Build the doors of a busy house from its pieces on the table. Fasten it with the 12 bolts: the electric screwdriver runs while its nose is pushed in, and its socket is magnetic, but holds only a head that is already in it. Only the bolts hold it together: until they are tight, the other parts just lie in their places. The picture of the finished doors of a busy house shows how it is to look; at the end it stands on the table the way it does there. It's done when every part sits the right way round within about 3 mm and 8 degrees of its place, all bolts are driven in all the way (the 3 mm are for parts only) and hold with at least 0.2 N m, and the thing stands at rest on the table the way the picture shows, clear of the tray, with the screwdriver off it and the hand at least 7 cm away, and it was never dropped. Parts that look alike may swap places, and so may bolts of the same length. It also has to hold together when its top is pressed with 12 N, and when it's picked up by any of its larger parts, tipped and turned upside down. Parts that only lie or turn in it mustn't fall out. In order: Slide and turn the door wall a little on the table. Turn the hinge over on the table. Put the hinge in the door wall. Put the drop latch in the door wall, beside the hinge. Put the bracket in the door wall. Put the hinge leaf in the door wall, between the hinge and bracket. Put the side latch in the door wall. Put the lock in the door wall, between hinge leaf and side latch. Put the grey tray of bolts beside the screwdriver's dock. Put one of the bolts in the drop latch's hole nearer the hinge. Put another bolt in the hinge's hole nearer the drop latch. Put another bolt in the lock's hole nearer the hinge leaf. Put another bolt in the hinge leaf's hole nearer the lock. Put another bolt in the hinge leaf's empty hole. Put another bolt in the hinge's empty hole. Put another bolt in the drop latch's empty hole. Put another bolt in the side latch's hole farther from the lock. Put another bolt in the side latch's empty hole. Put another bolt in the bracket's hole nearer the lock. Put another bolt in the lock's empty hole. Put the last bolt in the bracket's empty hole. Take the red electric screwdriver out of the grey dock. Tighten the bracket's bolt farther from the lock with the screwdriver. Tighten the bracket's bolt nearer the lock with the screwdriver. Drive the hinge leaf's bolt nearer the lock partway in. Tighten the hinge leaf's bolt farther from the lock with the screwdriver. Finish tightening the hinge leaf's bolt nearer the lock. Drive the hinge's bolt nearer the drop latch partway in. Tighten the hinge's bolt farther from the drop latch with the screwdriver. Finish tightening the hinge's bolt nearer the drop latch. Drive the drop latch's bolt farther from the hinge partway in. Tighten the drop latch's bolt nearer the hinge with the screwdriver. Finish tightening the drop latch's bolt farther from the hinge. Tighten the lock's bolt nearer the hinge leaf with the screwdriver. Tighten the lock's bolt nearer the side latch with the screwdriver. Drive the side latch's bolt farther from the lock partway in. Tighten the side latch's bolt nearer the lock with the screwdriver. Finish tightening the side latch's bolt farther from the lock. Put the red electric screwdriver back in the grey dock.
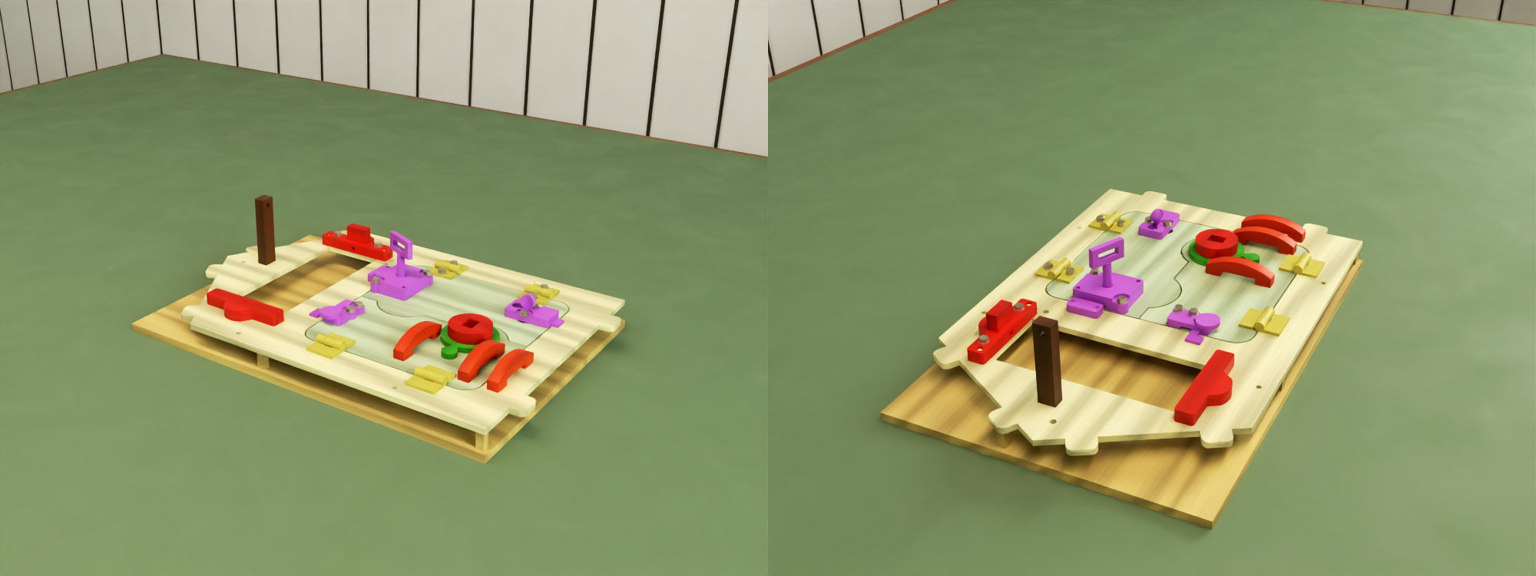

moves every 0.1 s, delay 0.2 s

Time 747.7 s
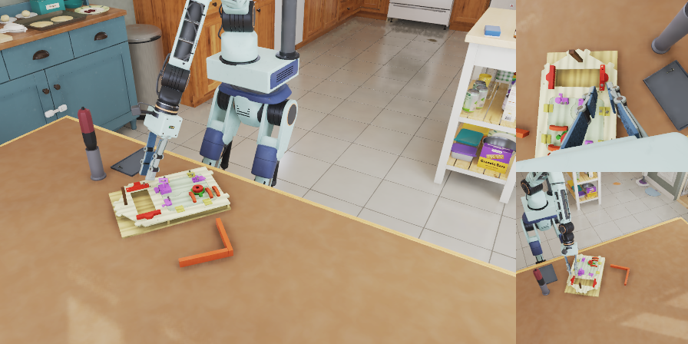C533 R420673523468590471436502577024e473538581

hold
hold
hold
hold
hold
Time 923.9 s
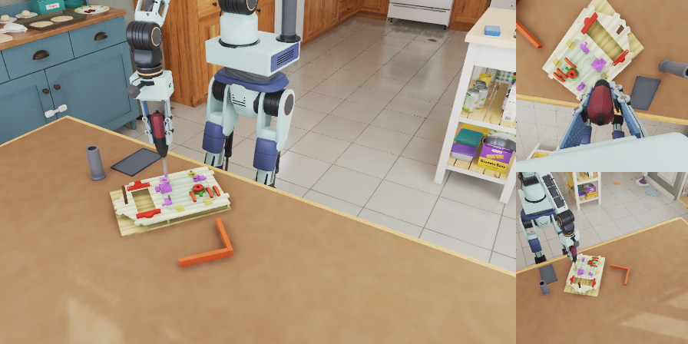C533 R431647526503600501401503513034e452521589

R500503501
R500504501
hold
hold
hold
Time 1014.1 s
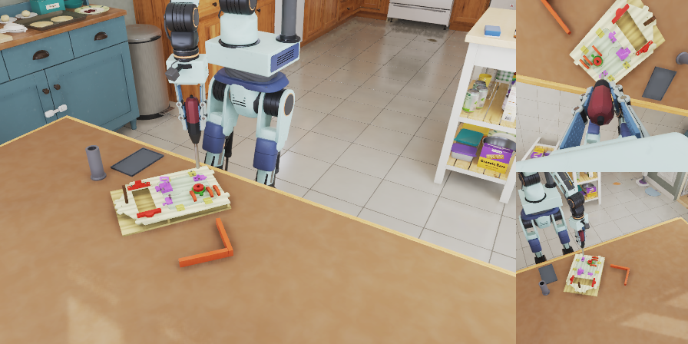C533 R455636527503600501400503508034e465511594

R482498497
R476498495500502500500
R471499493500502500500
R469501492500502500500
R472504493500502500500
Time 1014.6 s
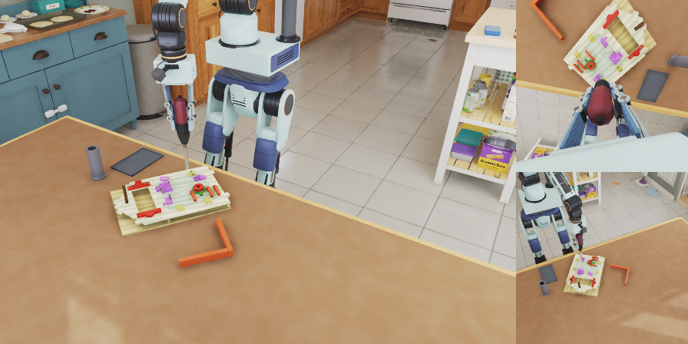C533 R444636525503600502401503510034e460514593

R478506495499502501500
R485507498
R491507499
R495507499500500500500
R498505500
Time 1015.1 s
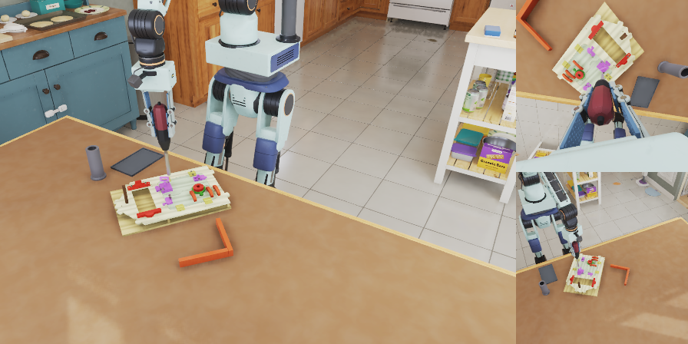C533 R433640522503600501401503513034e455519590

hold
R500499501
hold
hold
hold
hold
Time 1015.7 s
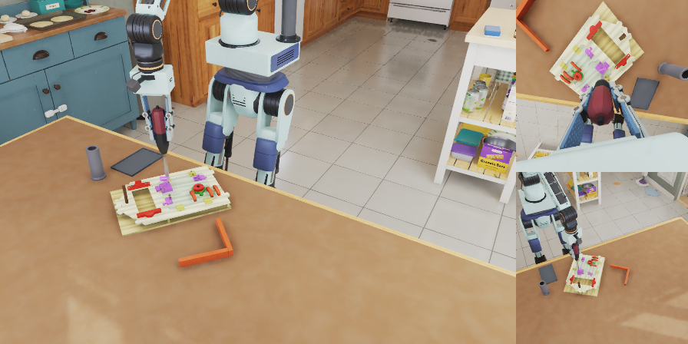C533 R432641522503600501401503513034e454520589

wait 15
R500500500
R501502500
R501503500
R500503500
R500503500
R500503500
R502504500
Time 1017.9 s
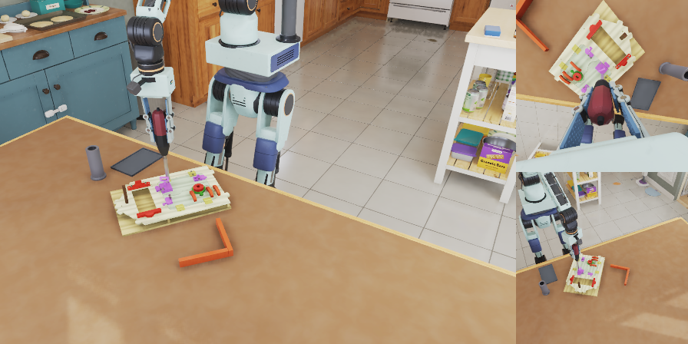C533 R433643522503600501401503513034e454521588

R502503499
hold
hold
hold
R501503500
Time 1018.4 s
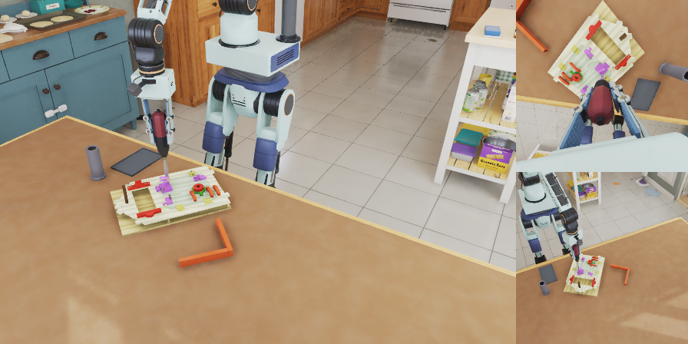C533 R433644522502600502401502513034e454521588

hold
hold
hold
hold
hold
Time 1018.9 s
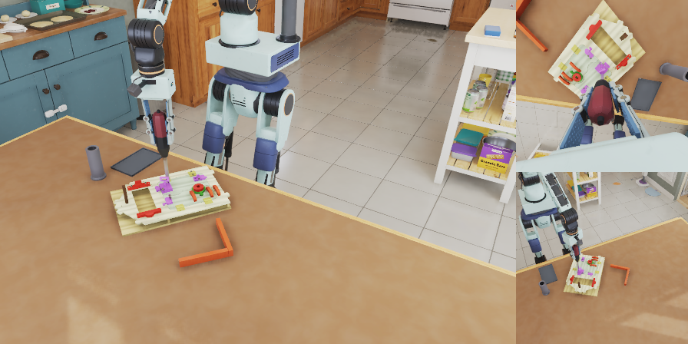C533 R433644522503600501401503513034e454521588

hold
hold
hold
hold
hold
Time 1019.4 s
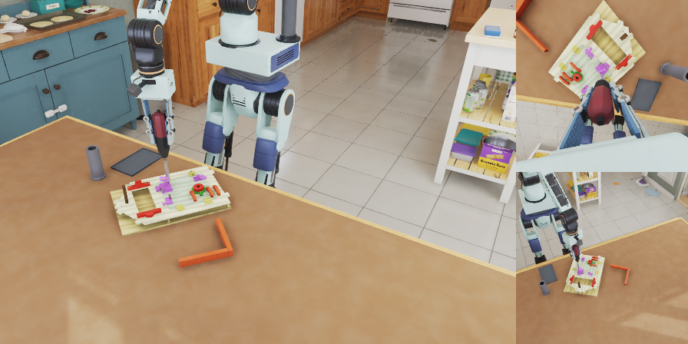C533 R433644522503600501401503513034e454521588

hold
R500503500
hold
hold
hold
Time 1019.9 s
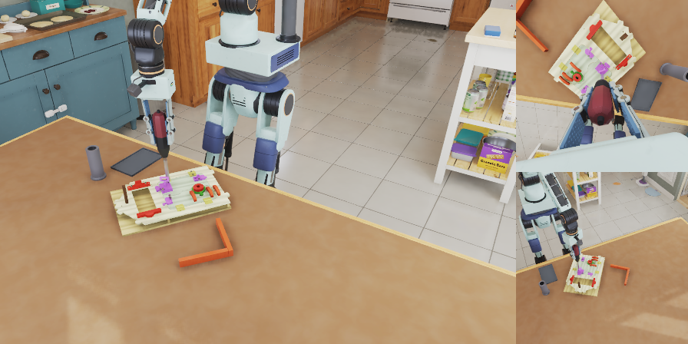C533 R433644522503600501401503513034e454521588

R501503501
hold
R500503500
R500503500
hold
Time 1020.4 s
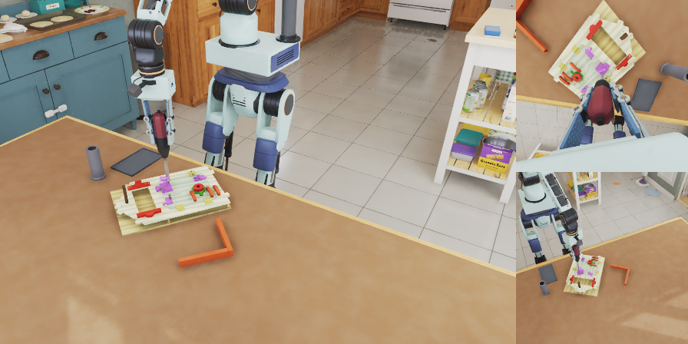C533 R433644522503600501401503513034e454521588

hold
hold
R500503500
hold
hold
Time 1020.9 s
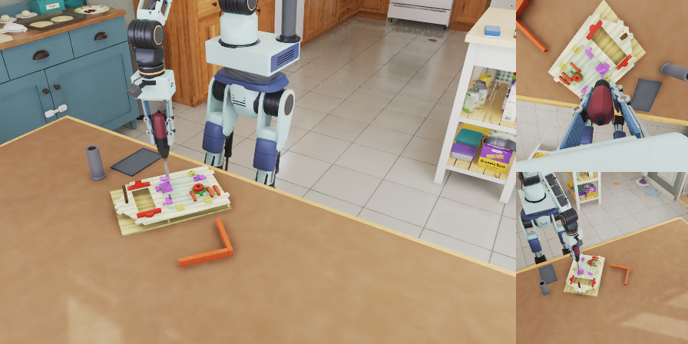C533 R433645522503600501401503513034e454521588

hold
hold
R501504500
hold
R500503501
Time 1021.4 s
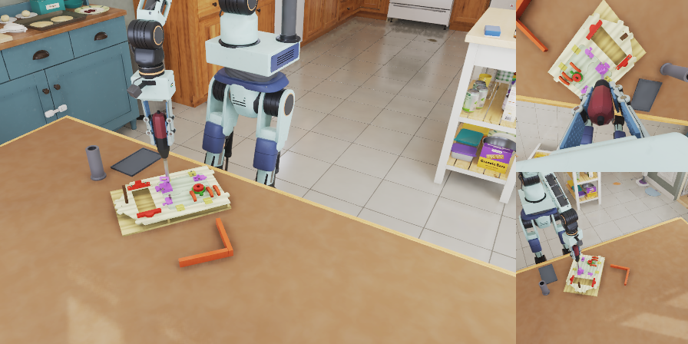C533 R433645522503600501401503513034e454522587

hold
hold
hold
hold
hold
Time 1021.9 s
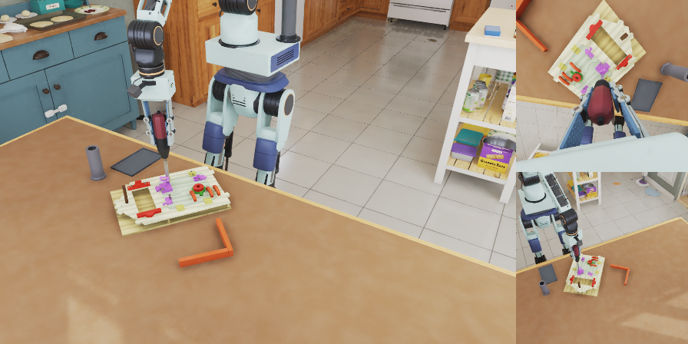C533 R433645522503600501401503513034e453522588

hold
hold
hold
hold
hold
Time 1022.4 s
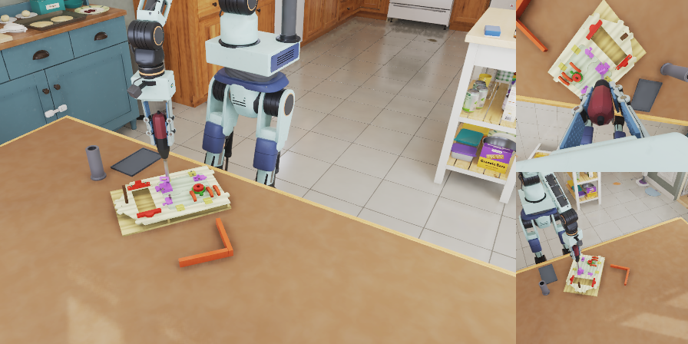C533 R433645522503600501401503513034e453522588

R501503500
R501504500
hold
hold
R500504500
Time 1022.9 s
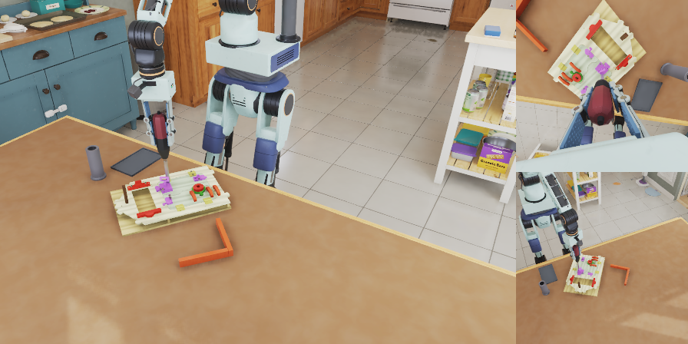C533 R433645522503600501401503513034e454522587

hold
hold
hold
R500504501
hold
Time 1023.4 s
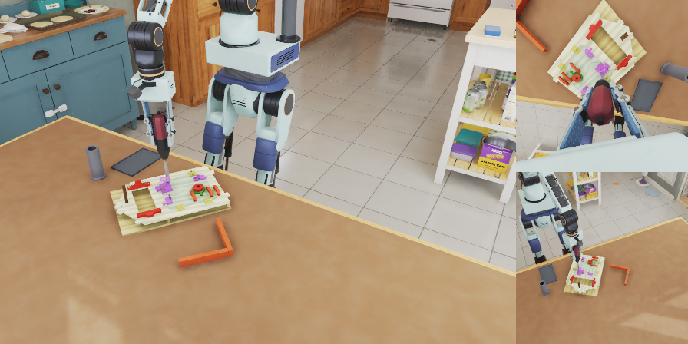C533 R433645522503600501401503513034e453522587

hold
R501504500
hold
hold
hold
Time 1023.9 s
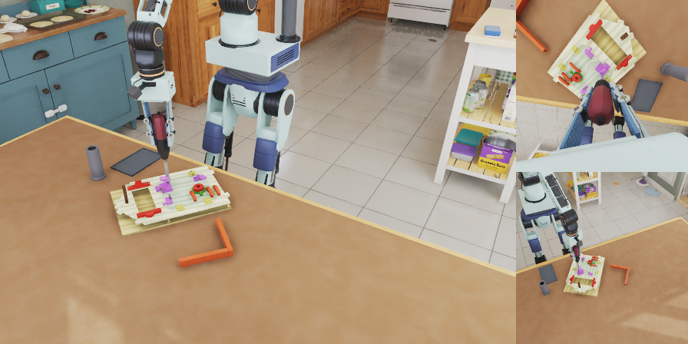C533 R433646522503600501401503513034e453522587

R500504501
hold
hold
R501504500
hold
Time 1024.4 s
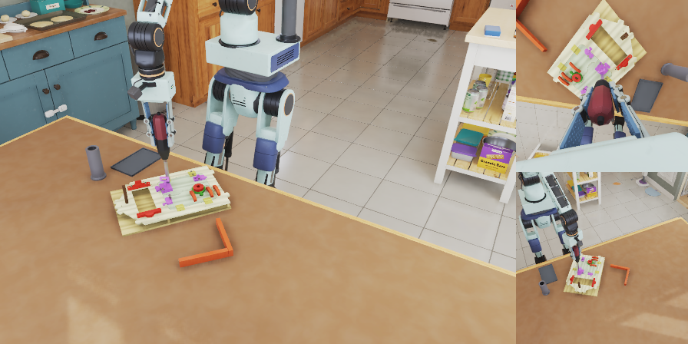C533 R433646522503600501401503513034e453522587

hold
R500504500
hold
hold
hold
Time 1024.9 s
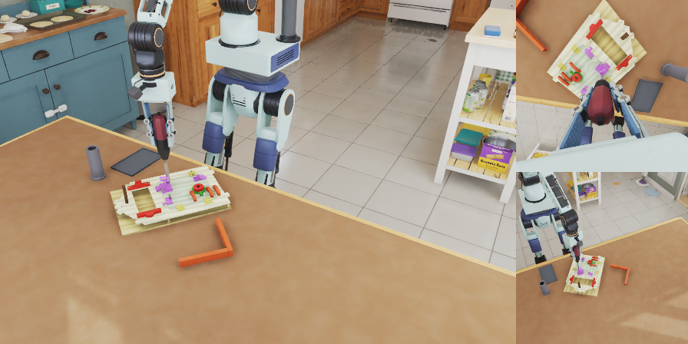C533 R433646522503600501401503512034e453522587

hold
R500505501
hold
R500504500
hold
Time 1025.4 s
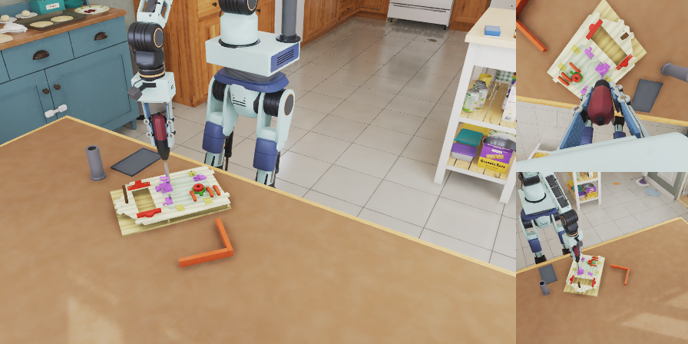C533 R433646522503600501401503513034e453522587

hold
hold
hold
hold
hold
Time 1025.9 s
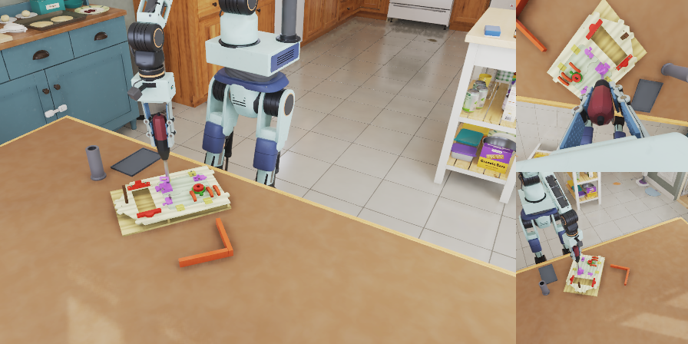C533 R433646522503600501401503513034e453522587

hold
hold
hold
hold
R501495500500499500500
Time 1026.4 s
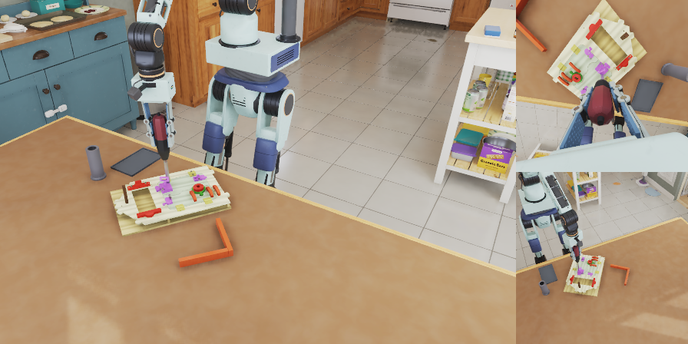C533 R433646522503600501401503513034e453522587

R501480500500496500500
R501478500500495500500
R500485500
hold
hold
